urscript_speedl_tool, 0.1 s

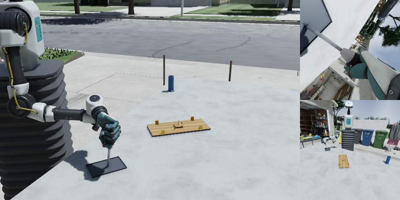R -174 539 963, -18 23 -96, 97 22 -13, 0, tips 35 64 102, 20 38 67, 6 36 68, -9 32 63, -23 34 57. Base. Camera 692, 0 35 94, 100 1 0

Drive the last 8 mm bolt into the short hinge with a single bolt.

speedl(in_tool([0.006, -0.006, -0.019, -0.60, -0.14, -0.10]), a=5)
rq_move(255)
set_thumb([0.000, 0.000, 0.000])
set_index([0.000, 0.000, 0.000])
set_middle([0.000, 0.000, 0.000])
set_ring([0.000, 0.000, 0.000])
set_little([0.000, 0.000, 0.000])
set_base([0.000, 0.000, 0.00])
